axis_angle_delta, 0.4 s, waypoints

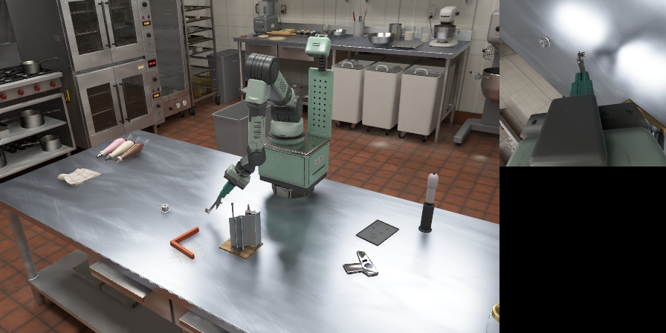R 364 -109 114, 32 -54 -78, -41 66 -63, 1. Camera 1507 891 947, -72 -54 -43, -59 81 -4

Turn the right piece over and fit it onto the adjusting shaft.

position: 1.1 0.2 0.7; rotation: 0.60 0.41 0.69 17.6; gripper: 0.0
